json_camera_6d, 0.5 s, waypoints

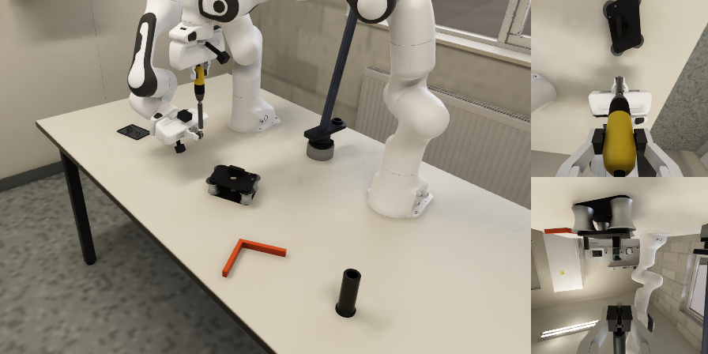R -218 -135 1477, 81 49 -32, 55 -43 72, 5. L -197 -310 1359, -4 85 52, -57 41 -71, 31. Camera 818, 4 -85 -53
{"right": {"position": [-0.218, -0.135, 1.477], "rotation": [-0.211, 0.761, 0.613, 0.545, -0.429, 0.720], "gripper": 0.005}, "left": {"position": [-0.197, -0.310, 1.359], "rotation": [0.817, 0.330, -0.472, -0.574, 0.407, -0.710], "gripper": 0.031}}

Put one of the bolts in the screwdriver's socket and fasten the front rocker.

{"right": {"position": [-0.218, -0.136, 1.477], "rotation": [-0.211, 0.761, 0.613, 0.545, -0.429, 0.720], "gripper": 0.000}, "left": {"position": [-0.198, -0.299, 1.367], "rotation": [0.870, 0.288, -0.401, -0.492, 0.437, -0.753], "gripper": 0.000}}
